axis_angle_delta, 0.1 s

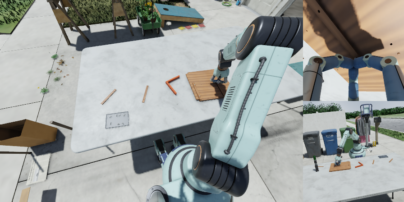R 403 -427 34, -6 -35 -94, 94 30 -18, 0, tips 0 -8 132, 7 4 133, -7 4 132. Base. Head -14 62. Camera 41 194 650, 46 -11 -88, -24 -97 0

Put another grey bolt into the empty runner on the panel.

position: 0.0 0.1 0.1; thumb: 0.0 0.2 -0.1; index: -0.6 -0.4 -0.6; middle: 0.3 -0.1 -0.1
head: -0.1 -0.1
